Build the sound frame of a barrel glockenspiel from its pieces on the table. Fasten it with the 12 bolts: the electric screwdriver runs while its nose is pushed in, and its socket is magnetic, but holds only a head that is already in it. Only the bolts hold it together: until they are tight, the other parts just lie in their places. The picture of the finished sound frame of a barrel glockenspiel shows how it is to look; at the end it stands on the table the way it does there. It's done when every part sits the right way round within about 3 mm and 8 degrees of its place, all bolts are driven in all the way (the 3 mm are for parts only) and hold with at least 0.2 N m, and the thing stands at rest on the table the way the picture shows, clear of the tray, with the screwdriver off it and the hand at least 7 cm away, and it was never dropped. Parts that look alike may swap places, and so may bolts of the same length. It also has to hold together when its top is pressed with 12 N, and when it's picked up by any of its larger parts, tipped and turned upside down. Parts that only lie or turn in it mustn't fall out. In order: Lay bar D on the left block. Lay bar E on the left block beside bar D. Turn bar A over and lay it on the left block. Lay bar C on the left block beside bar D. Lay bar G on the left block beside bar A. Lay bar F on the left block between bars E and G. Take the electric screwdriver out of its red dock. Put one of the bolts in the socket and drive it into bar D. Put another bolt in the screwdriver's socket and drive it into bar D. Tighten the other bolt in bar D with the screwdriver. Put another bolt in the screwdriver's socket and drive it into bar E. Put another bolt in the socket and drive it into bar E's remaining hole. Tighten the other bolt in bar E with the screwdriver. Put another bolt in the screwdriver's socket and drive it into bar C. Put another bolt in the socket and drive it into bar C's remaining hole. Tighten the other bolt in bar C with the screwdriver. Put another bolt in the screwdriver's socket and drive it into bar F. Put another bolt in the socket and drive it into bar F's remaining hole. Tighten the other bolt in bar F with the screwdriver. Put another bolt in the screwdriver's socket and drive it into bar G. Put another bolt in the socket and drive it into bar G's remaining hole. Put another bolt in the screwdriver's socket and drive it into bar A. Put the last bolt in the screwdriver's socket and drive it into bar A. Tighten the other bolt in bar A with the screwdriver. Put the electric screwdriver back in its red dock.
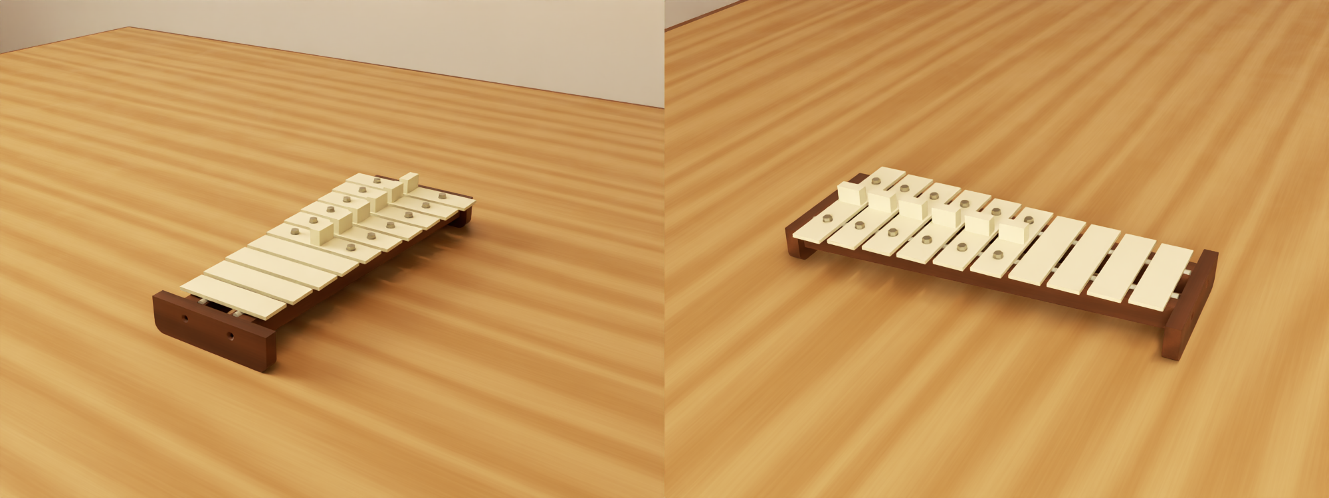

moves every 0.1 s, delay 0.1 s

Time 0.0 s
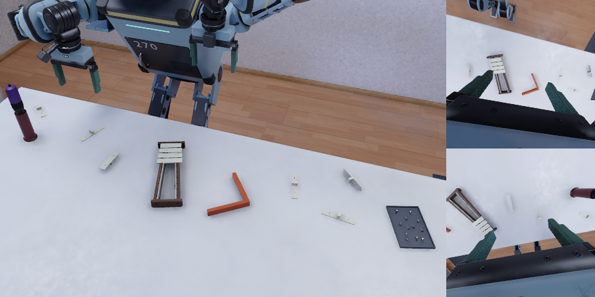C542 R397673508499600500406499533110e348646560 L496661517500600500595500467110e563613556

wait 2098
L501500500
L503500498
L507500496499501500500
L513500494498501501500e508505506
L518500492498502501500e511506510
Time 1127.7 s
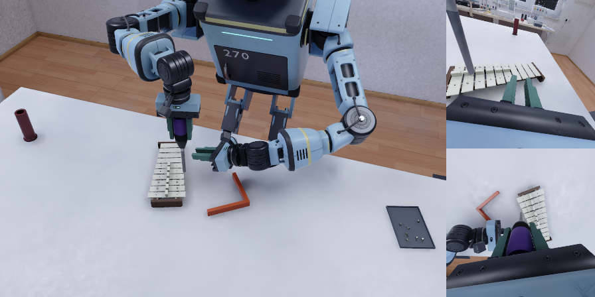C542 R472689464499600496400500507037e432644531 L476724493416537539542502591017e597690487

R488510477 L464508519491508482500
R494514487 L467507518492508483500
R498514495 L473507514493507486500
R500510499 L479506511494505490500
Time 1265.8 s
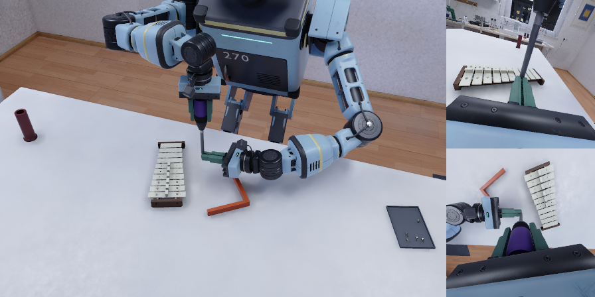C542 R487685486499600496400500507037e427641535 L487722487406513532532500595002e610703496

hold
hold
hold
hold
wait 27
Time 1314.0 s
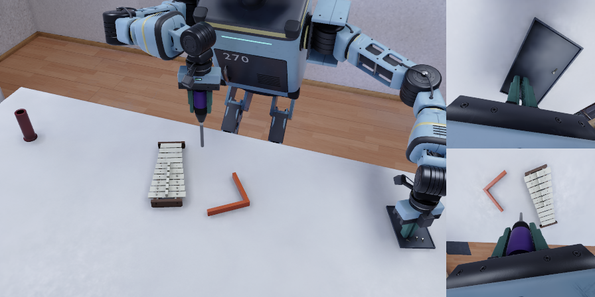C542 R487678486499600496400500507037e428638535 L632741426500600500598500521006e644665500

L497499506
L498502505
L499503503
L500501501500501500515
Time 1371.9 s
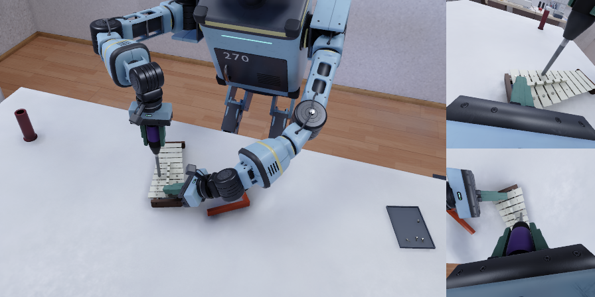C542 R453700475499600496400499507037e414650543 L460730458414541529532500595000e565689489

R500505500
R500507500
R499508500
R499508499
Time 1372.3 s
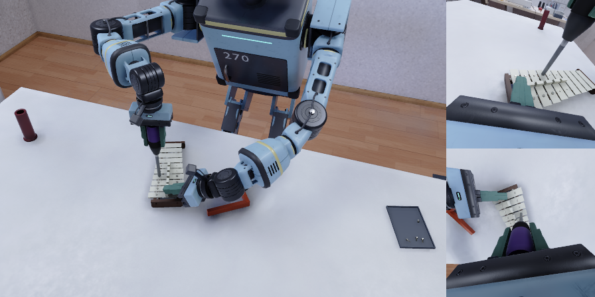C542 R453701475499600495400499507037e414651543 L460730458414541529532500595000e565689489

R500508499
hold
hold
R499507500500500500500
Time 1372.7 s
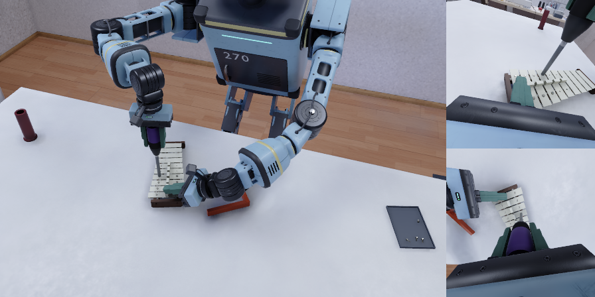C542 R453701475499600496400499507037e414651543 L460730458414541529532500595000e565689489

hold
hold
hold
hold
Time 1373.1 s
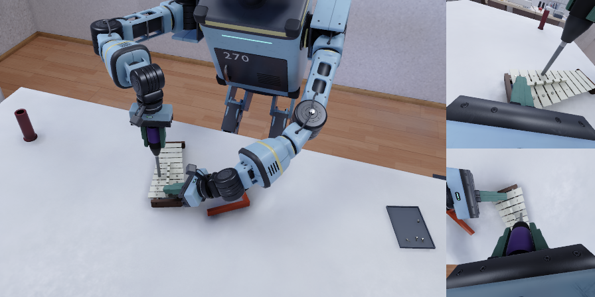C542 R453702475499600495400499507037e414651543 L460730458414541529532500595000e565689489

hold
hold
hold
hold
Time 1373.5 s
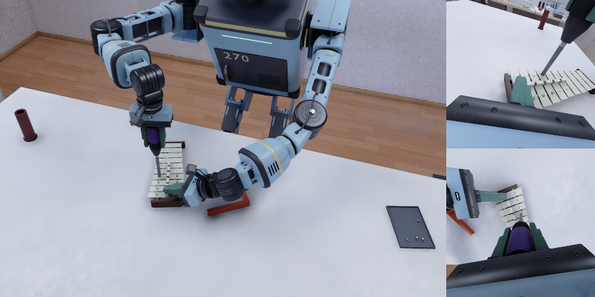C542 R453702475499600495400499507037e414651543 L460730458414541529532500595000e565689489

hold
hold
hold
hold
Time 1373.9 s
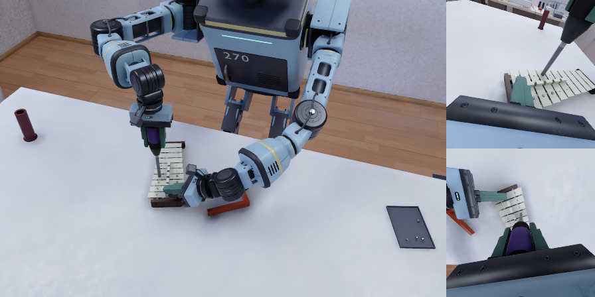C542 R453702475499600495400499507037e414651543 L460730458414541529532500595000e565689489

hold
hold
hold
hold
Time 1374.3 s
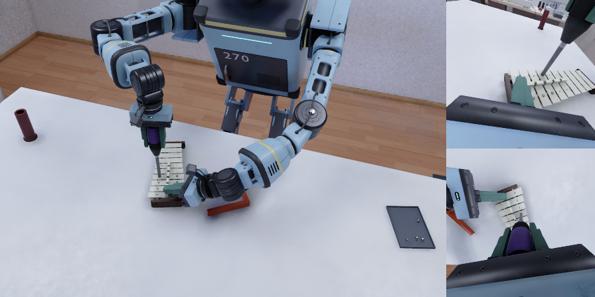C542 R453702475499600495400499507037e414651543 L460730458414541529532500595000e565689489

hold
hold
hold
hold
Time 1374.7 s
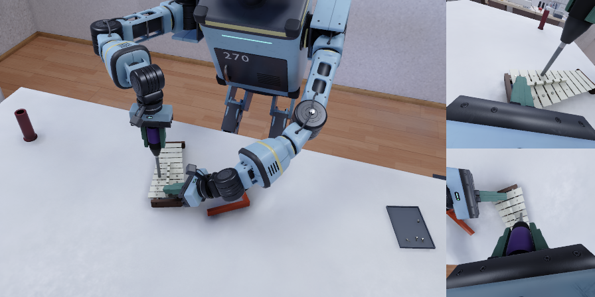C542 R453702475499600495400499507037e414651543 L460730458414541529532500595000e565689489

hold
hold
hold
hold
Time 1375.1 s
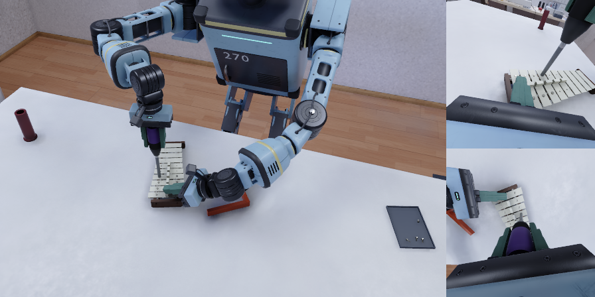C542 R453702475499600495400499507037e414651543 L460730458414541529532500595000e565689489

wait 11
R500502499
R500497499
R500491499
R502485500
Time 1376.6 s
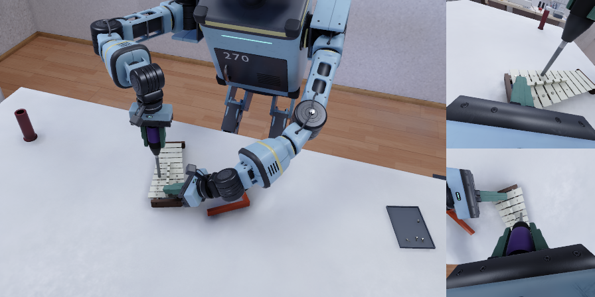C542 R453700475499600496400499507037e414650543 L460730458414541530532500595000e565689489

R511484500
R523492500
R528498500
R527501500
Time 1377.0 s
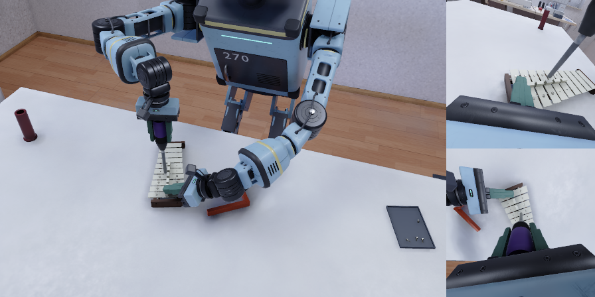C542 R462696476499600496400499507037e417648540 L460730458414541529532500595000e565689489

R518504500
R509508500
R502508500
R500506500
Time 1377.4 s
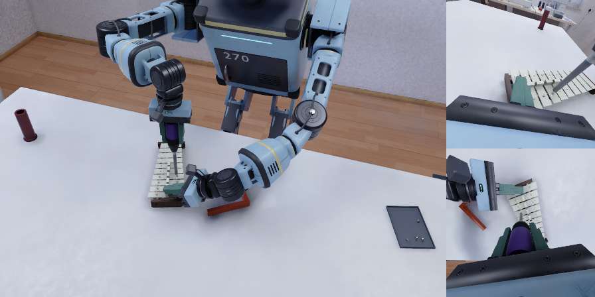C542 R467699476499600496400499507037e420650538 L460730458414541529532500595000e565689489

R500504500
R500504500
R499504499
R499506499
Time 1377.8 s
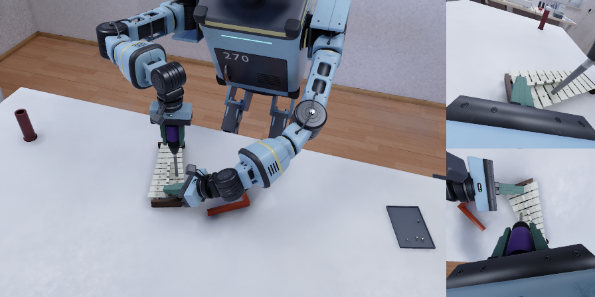C542 R467701476499600495400499507037e419650538 L460730458414541529532500595000e565689489

R500507499
R500508500
R499508500
hold
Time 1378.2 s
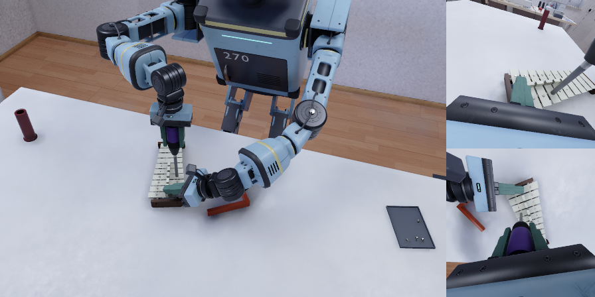C542 R467702476499600495400499507037e419651538 L460730458414541529532500595000e565689489

R499505499
hold
hold
hold
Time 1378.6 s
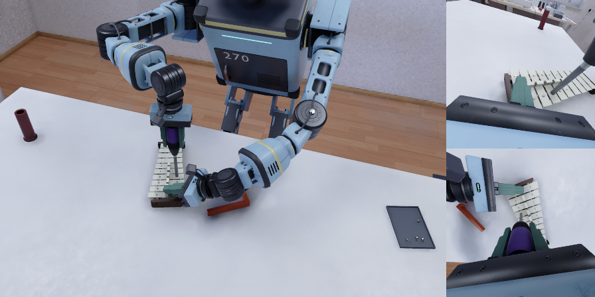C542 R467702476499600496400499507037e419651538 L460730458414541529532500595000e565689489

hold
hold
hold
hold
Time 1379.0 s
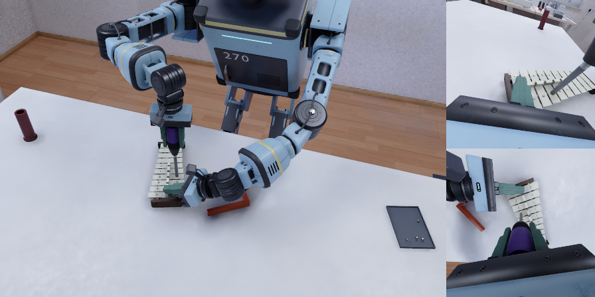C542 R467702476499600495400499507037e419651538 L460730458414541529532500595000e565689489

hold
hold
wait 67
R499501499
R499496499
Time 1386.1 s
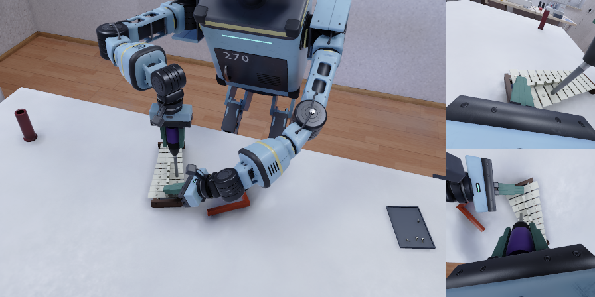C542 R467702476499600496400499507037e419651538 L460730458414541529532500595000e565689489

R500491500
R501485500
R505480502
R511481505
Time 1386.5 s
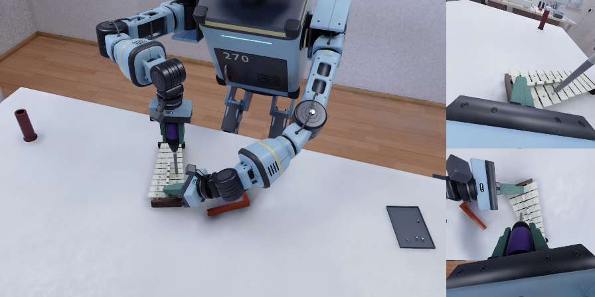C542 R468696476499600495400499507037e420648538 L460730458414541529532500595000e565689489

R518480508 L501501501
R524478511 L501495501500500498514
R527476513 L504486499499500498510
R527476514 L509478498498500498500
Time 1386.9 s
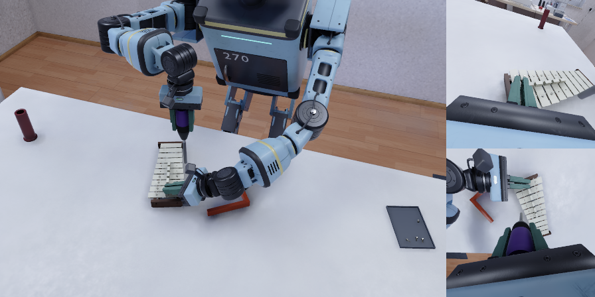C542 R477687481499600495400499507037e423643537 L460727458414543529532499595012e567687488

R523479512 L523484495497501496500
R519484510 L539494491496501494500
R515488506 L548502488496501492500e542487488
R510492504500499500500 L550503488495502492500
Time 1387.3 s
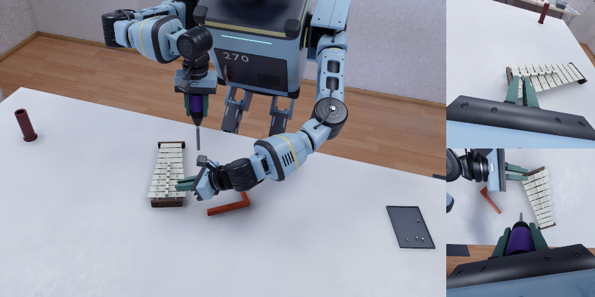C542 R486680485499600495400499507037e427639535 L475723454419552527533502594010e583682483

R504495502 L550504489495502492500
L550504488495502491500
L551505488495502491500e532485499
L551504488495502492500
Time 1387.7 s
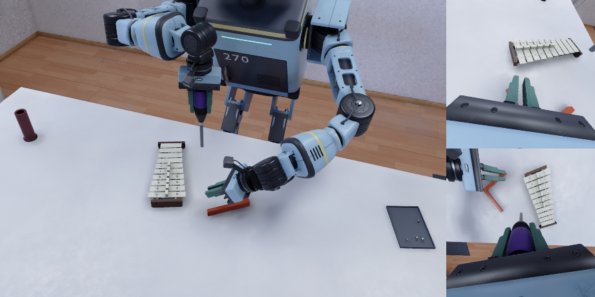C542 R487678486499600495400499507037e428639535 L498725449427564525536505593010e599676481

L551504488495502491500
L552504488495502491500
L551502488495502491500e528487503
L551503488496502491500
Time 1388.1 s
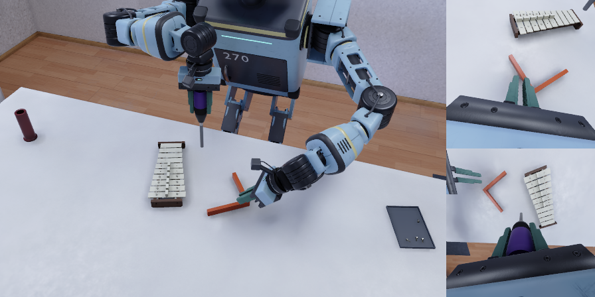C542 R487679486499600495400499506037e428639535 L521727444437575521539507592010e613671483

L551503488496502491500
L550502488495502491500e521489506
L551503487495503491500
L552503487496503491500
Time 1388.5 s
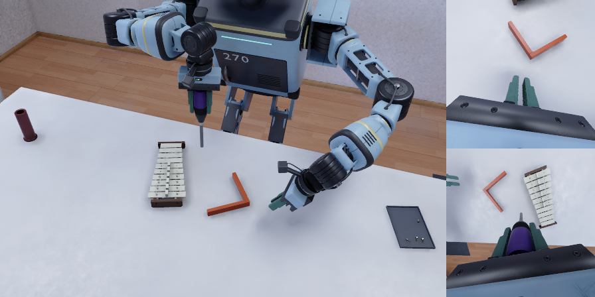C542 R487678486499600495400499506037e428638535 L544727439448584517543508590010e623667486

L552505488496502491500e518492507
L551503488495502491500
L551502488496503491500
L552503488496503491500
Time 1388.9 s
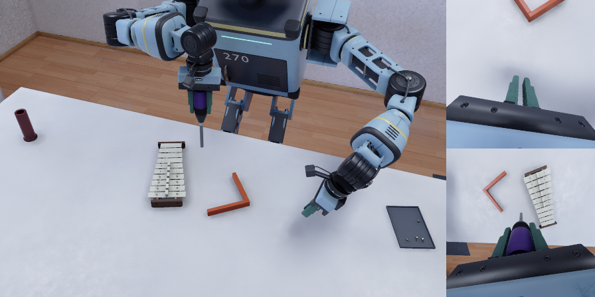C542 R487679486499600495400499506037e428639535 L566729434460591514547507588010e630664490

L553503488496502491500
L552502488496502491500e512493507
L550501488496502491500
L551501488496502491500
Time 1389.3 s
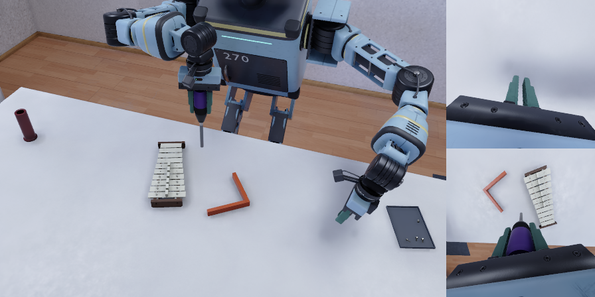C542 R487678486499600495400499507037e428638535 L590730429473596509551506586010e636662493

L552503488496503490500
L553502488496503490500
L551502488496502491500e504496503
L551502487496502491500
